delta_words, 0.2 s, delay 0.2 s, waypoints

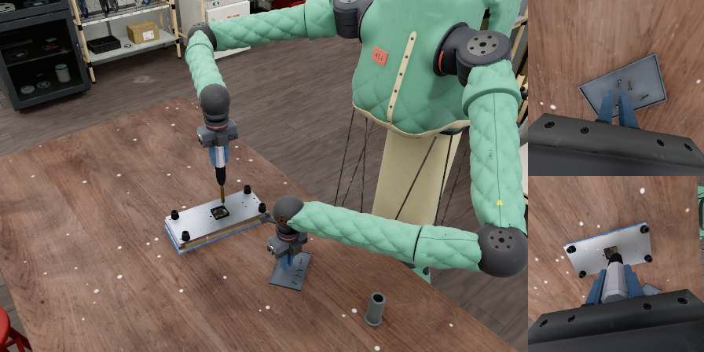R -137 823 1122, 0 100 0, 89 0 45, 29. L 67 1026 882, 0 100 0, 80 0 60, 11. Base. Camera 1061, 0 62 78, 100 0 0

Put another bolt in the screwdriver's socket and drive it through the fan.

R left 2 up 6 tipaway 0 close 10 L right 0 open 1 B500500500
